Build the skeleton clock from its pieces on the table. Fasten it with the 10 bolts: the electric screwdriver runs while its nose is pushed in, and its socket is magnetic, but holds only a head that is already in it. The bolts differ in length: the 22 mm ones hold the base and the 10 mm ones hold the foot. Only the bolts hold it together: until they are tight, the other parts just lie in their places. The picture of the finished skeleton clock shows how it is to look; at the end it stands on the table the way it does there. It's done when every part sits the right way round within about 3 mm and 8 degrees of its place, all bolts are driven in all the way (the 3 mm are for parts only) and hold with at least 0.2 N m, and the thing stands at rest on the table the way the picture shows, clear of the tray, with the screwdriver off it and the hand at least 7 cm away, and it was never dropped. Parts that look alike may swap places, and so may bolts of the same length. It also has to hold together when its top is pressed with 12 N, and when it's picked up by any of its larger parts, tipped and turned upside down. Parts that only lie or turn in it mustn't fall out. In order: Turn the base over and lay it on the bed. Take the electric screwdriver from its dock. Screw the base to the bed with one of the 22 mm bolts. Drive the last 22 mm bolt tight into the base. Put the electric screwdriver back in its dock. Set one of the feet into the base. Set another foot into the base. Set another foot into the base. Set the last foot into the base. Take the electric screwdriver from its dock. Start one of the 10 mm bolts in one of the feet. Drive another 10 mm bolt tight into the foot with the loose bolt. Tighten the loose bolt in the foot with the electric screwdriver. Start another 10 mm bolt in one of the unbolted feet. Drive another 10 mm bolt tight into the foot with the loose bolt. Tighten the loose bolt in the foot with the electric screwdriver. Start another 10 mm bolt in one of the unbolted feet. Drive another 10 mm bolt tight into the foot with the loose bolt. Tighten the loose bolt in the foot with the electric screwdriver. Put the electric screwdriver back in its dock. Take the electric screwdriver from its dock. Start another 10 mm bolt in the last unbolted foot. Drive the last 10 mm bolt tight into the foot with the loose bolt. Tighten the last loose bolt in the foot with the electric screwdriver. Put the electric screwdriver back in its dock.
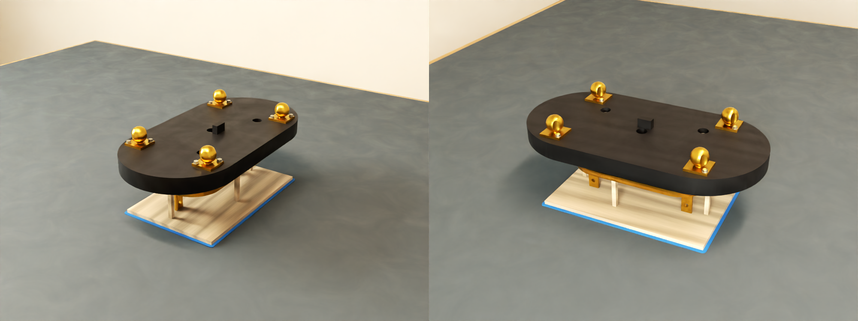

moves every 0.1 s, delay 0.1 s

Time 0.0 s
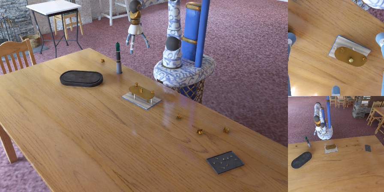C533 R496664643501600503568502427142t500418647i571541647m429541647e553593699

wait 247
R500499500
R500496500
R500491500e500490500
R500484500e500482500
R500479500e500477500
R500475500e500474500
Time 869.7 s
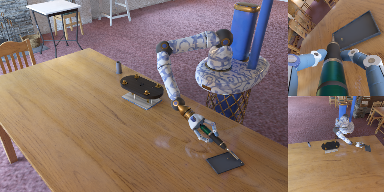C533 R588727496563531428459591503022t500474645i515507645m488506645e534649600

Rt499533481
Rt499533481
Rt499533481
Rt499533481
Rt499533481
Rt499533481
Rt499533481
Rt499533481
Rt499533481
Rt499533481
Rt499533481
Rt499533481
Rt499533481
Rt499533481
Rt499533481
Rt499533481i474479478
Rt499533481
Rt499533481
R501499499t499533481
R501500497t499533481
R502501496t499533481
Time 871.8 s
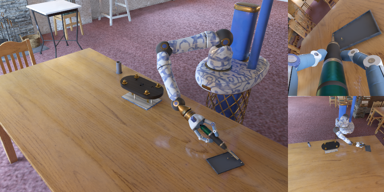C533 R588727495563531428459591503022t500474645i515507645m488506645e534649600

R504502495500499499500t499533481
R505502494t499533481
R505500495t499533481
R503499496t499533481
R502500497t499533481
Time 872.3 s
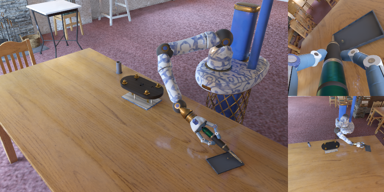C533 R590728492564530429459591503022t500474645i515507645m488506645e534651597

R502500497499500501500t499533481
R501500497496498504500t499533481
R501500497492495509500t499533481
R501499497484491515500t499533481
R501499497478488520500t499533481
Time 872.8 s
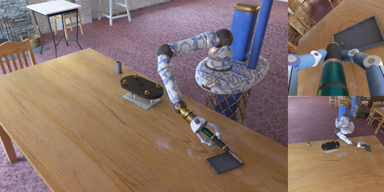C533 R590727490564530430451587491022t500474645i515507645m488506645e535652596

R501499497476488522500t499533481
R501499496476488522500t498533481
R501499496475487522500t498533481
R502499497475487522500t498533481
R502497496476488522500t498533481e503513504
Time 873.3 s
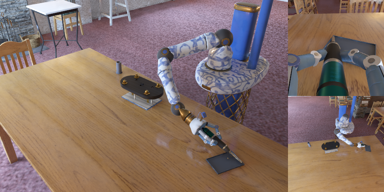C533 R589724487569526433430546445022t500474645i515507645m488506645e536658598

R502497497476487522500t498533481
R501497497475487522500t498533481
R501498497477488521500t498533481
R502498498482490516500t498533481
R502499498487493511500t498533481
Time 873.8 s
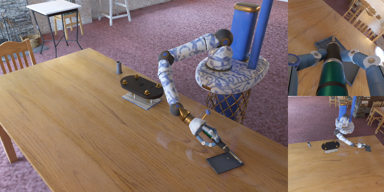C533 R589719485573527437438488422022t500474645i515507645m488506645e537663600

Rt498533481
Rt498533481
Rt498533481
Rt498533481
Rt498533481
Rt498533481
Rt498533481
Rt498533481
R500499501t498533481
R498498503t498533481
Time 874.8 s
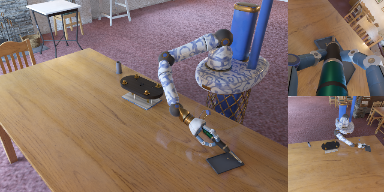C533 R589719485574527438443477421022t500474645i515507645m488506645e537664600

R494497504t498533481
R491497504t498533481
R490497503t498533481
R492497502t498533481
Rt498533481
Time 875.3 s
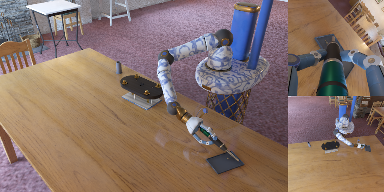C533 R586718486574527438443477421022t500474645i515507645m488506645e537663602

R499499501t498533481
Rt498533481
Rt498533481
Rt498533481
Rt498533481
Rt498533481
Rt498533481
Rt498533481
Rt498533481
Rt498533481
Rt498533481
Rt498533481i475479478
Rt498533481
Rt498533481
Rt498533481
Rt498533481
Rt498533481
Rt498533481
Rt498533481
Rt498533481
Rt498533481
Rt498533481
Rt498533481
Rt498533481
Rt498533481m527477475
Rt498533481
Rt498533481
Rt498533481
Rt498533481
Rt498533481
Rt498533481
R499497501t498533481
R497494502t498533481
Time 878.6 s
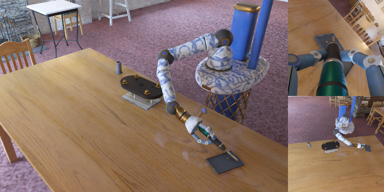C533 R585717487574527438443477421022t500474645i515507645m488506645e537663603

R493489507501500501500t498533481
R487485513503500502500t498533481
R481482519505501502500t498533481
R475480524506501503500t498533481
R472480528507501504500t498533481
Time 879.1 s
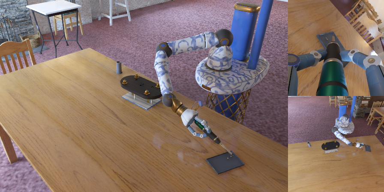C533 R578711494572533439442480421022t500474645i515507645m488506645e534653608

R472482528507501503500t498533481
R472482526507501503500t498533481
R473481525508501504500t498533481
R473480525507501504500t498533481e503466516
R474480525507501503500t498533481
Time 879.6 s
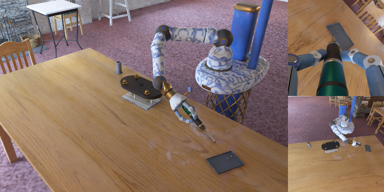C533 R562701509567547443441487420022t500474645i515507645m488506645e533631618

R475481526507501503500t498533481
R475483526507502504500t498533481
R474483526507502504500t498533481
R473483526507502504500t498533481
R473483525507502504500t498533481
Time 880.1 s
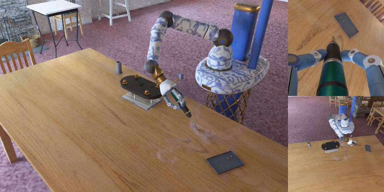C533 R548692524561559448439493421022t500474645i515507645m488506645e537614626

R473482525507502504500t498533481e510479509
R474483525507502504500t498533481
R474483525507502504500t498533481
R475483524507502504500t498533481
R475484523506502504500t498533481
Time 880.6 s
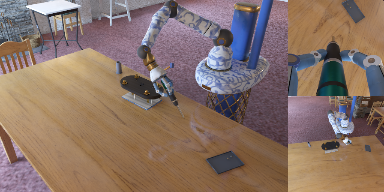C533 R533684538554570454436499423022t500474645i515507645m488506645e543601631

R475484523506502504500t498533481
R476484523507502505500t498533481
R476484523507502505500t498533481
R476485524506503504500t498533481
R475485524506503504500t498533481e507492502
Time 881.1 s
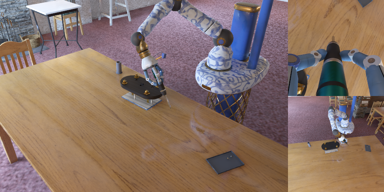C533 R519676552546580461432503426022t500474645i515507645m488506645e549591632

R474485524507502505500t498533481
R474485524507502505500t498533481
R475485523506503505500t498533481
R476486523506503505500t498533481
R477486523506503505500t498533481
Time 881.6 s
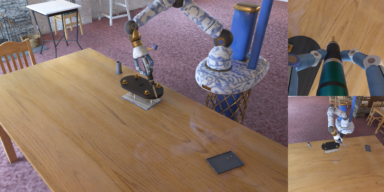C533 R505668566536588468428505431022t500474645i515507645m488506645e552587632

R477487523506503505500t498533481
R476488524506503505500t498533481e500499499
R476490524507503505500t498533481
R476493524507503505500t498533481
R477496523506503506500t498533481
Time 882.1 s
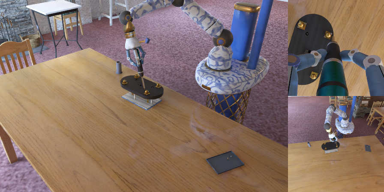C533 R491663580526594478424506436022t500474645i515507645m488506645e553585631

R477500524506504506500t498533481
R476501524506504506500t498533481
R475501523506503506500t498533481
R476502523506503506500t498533481e494508501
R476504523505503506500t498533481
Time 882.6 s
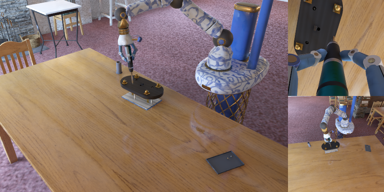C533 R477663594515598487419504441022t500474645i515507645m488506645e551587630

R479506520504503505500t498533481
R484509514504502504500t498533481
R491509508503501503500t498533481
R497507503t498533481
R500504502t498533481
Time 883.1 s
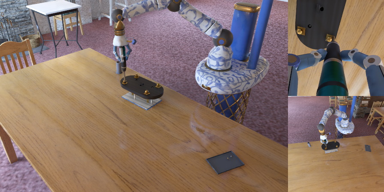C533 R468668602508599493417503445022t500474645i515507645m488506645e548592630

Rt498533481
Rt498533481
Rt498533481
Rt498533481
Rt498533481
Rt498533481
Rt498533481
Rt498533481m527476475
Rt498533481
Rt498533481
Rt498533481
Rt498533481
Rt498533481
Rt498533481
Rt498533481
Rt498533481
Rt498533481
Rt498533481i474480479
Rt498533481
Rt498533481
Rt498533481
Rt498533481
Rt498533481
Rt498533481
Rt498533481
Rt498533481
Rt498533481
Rt498533481
Rt498533481
Rt498533481
R500499501t498533481
R499500501t498533481
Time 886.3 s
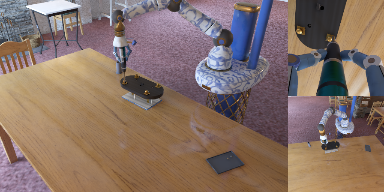C533 R469669603507599493417502445022t500474645i515507645m488506645e548592630

R499502501t498533481
R500503500t498533481
R501502500t498533481
R501501500t498533481
R500501500t498533481
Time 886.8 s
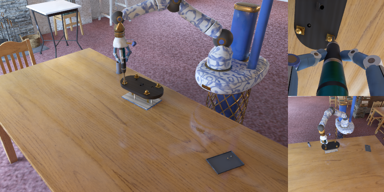C533 R468670603507599493417502445022t500474645i515507645m488506645e547593630

Rt498533481
R500500500t498533481
Rt498533481
Rt498533481
Rt498533481
Rt498533481
R500499500t498533481
Rt498533481
Rt498533481
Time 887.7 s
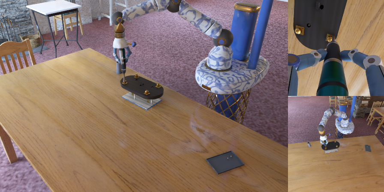C533 R468671603507599493417502445022t500474645i515507645m488506645e547593630

R501499500t498533481m527476474
Rt498533481
Rt498533481
Rt498533481
Rt498533481
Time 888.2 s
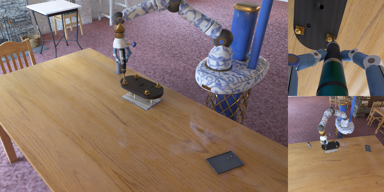C533 R468671603507599493417502445022t500474645i515507645m488506645e547593630

Rt498533481
Rt498533481
Rt498533481
Rt498533481
Rt498533481
Rt498533481
Rt498533481
Rt498533481
Rt498533481
Rt498533481
Rt498533481
Rt498533481
Rt498533481
Rt498533481
Rt498533481
R501499500t498533481
R502499500t498533481
Rt498533481
R501500500t498533481
R500501500t498533481
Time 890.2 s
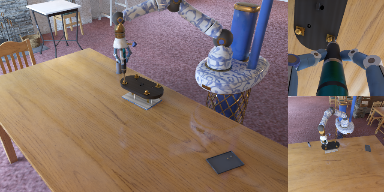C533 R469671603507599493417502445022t500474645i515507645m488506645e548593631

R500502500t498533481
R500504500t498533481
R500505500t498533481
R500505500t498533481
Rt498533481
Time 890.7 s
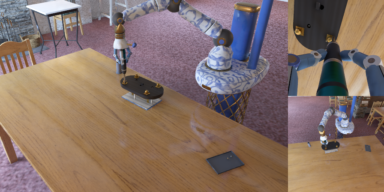C533 R469672603507599493417502445021t500474645i515507645m488506645e547593631

R499504500t498533481
Rt498533481
R500503499t498533481
R501503499t498533481
R501503500t498533481
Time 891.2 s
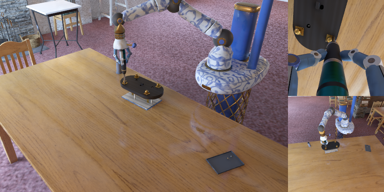C533 R469673603507599493417502445021t500474645i515507645m488506645e547593630

R501503501t498533481
Rt498533481
R500503501t498533481
R499503500t498533481i474481479
R498503500t498533481
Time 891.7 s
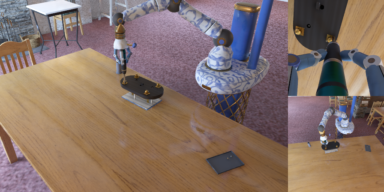C533 R469673603507600493417502445021t500474645i515507645m488506645e547593631

R499503499t498533481
Rt498533481
Rt498533481
R501503500t499520491i484488490m517487488
Rt500502499i498499499m502498499
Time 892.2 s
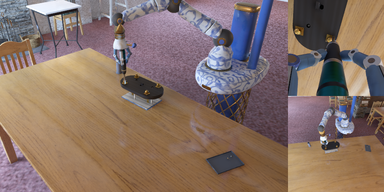C533 R468673603507599493417503445022t500474645i515507645m488506645e547593630

Rt500499500i501500500m499500500
R500502500t500498500i501500500m499500500
Rt500499500i501501500m498500500
Rt500498500i502501500m498500500
Rt500494500i508505500m491505500
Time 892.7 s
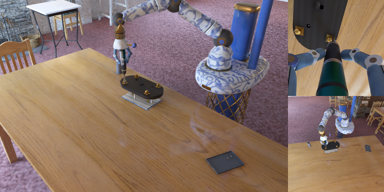C533 R469673603507600493417502445027t500471645i518508646m486507646e547593631

Rt500493501i509506501m486508500
R500502500501500501500t500496501i507506501m489507501
R499502501502500501500t500500501m494504501
R499502502502500501500t500503500
Rt500504500m500501500
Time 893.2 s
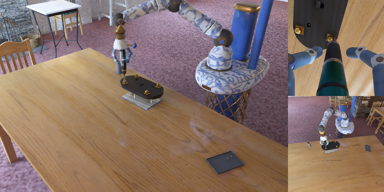C533 R468673603506600495417502445047t500466646i526515646m474514647e547593630

Rt500504500
Rt500501500i498499500m502499500
Rt500504500i496498500m504498500
Rt500504500m504498500
Ri496498500m505498500
Rt500499500i496498500m504498500
